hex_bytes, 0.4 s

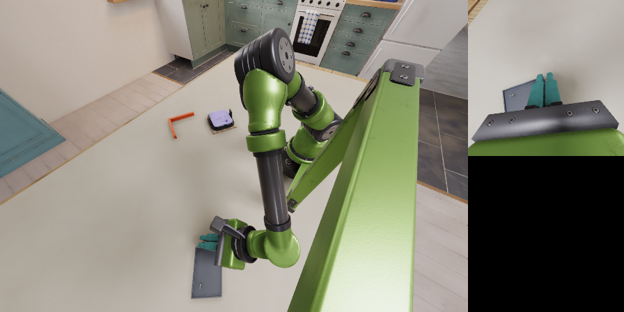R -76 474 58, -75 66 10, 14 1 99, 7. Camera 1297, 0 81 59, 100 0 0

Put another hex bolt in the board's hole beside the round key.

9C2C308044C95ACB8BEBD
